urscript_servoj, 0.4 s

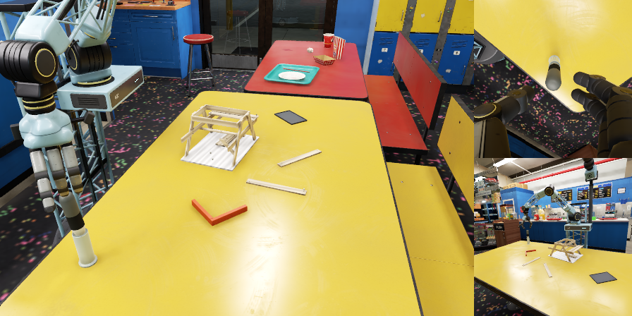R joints 37 43 -48 93 35 61 -41, 310 -665 265, -1 0 -100, 59 -81 0, 62, tips 0 -44 176, 30 41 178, 0 41 178, -30 124 157. Torso joints 510. Base. Camera 825 -1326 729, -12 86 -49, 99 14 -1
servoj([0.6498, 0.7491, -0.8402, 1.6157, 0.6112, 1.0560, -0.7211])
rq_move(152)
set_thumb([0.000, -0.044, 0.176])
set_index([0.030, 0.041, 0.178])
set_middle([0.000, 0.041, 0.178])
set_ring([-0.030, 0.124, 0.157])
set_torso([0.510])
set_base([0.000, 0.000, 0.0000])

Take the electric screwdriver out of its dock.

servoj([0.6751, 0.7648, -0.8243, 1.5978, 0.6220, 1.0632, -0.7289])
rq_move(150)
set_index([0.030, 0.042, 0.178])
